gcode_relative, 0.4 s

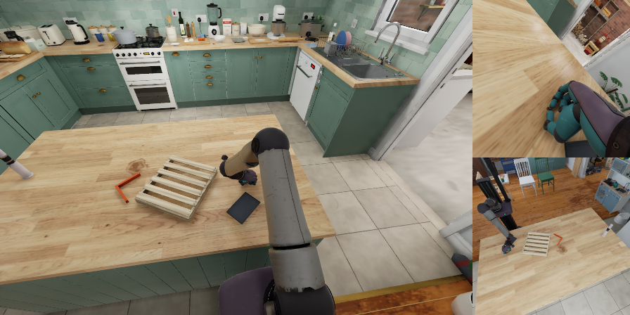R 620 2 -4, 2 -3 -100, 35 -94 3, 0, tips 18 35 106, 19 57 108, 6 43 67, -10 41 60, -22 40 55. Base. Camera 24 144 809, 70 -9 -71, -13 -99 0

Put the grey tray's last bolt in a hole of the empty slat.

G91 G1 X-0.2 Y-0.2 Z2.2 A0.0 B0.0 C0.0 S0.8
M100 (middle) 0.0 -0.3 4.4
M100 (ring) 0.0 -1.0 3.4
M100 (little) 0.9 -1.3 2.7
